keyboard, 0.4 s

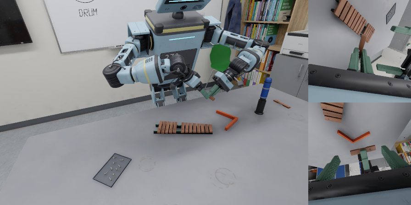R 213 376 756, 59 78 20, -32 0 95, 102. L 274 414 784, -70 67 -23, -66 -74 -16, 6. Base. Camera 585, -3 49 87, 100 7 0

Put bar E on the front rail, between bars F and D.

R> d12 f14 w3 L> a12 f9 s12 i1 q2 j2 x6
